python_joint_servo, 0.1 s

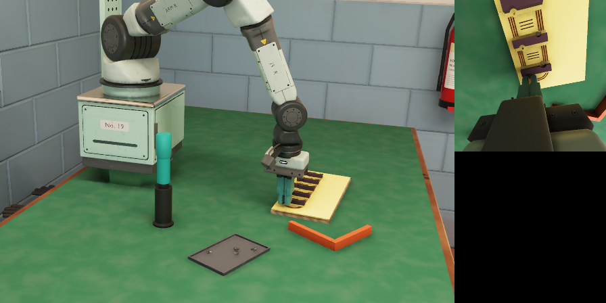R joints 34 59 24 109 -42 21 -61, 433 -121 33, 1 12 -99, 99 -16 -1, 5. Camera 577 -1385 552, -21 93 -31, 97 24 4
arm.servo_j([0.599, 1.028, 0.423, 1.902, -0.731, 0.375, -1.072])
arm.gripper.move(0.005)

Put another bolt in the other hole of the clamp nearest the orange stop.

arm.servo_j([0.598, 1.029, 0.422, 1.902, -0.732, 0.374, -1.071])
arm.gripper.move(0.007)
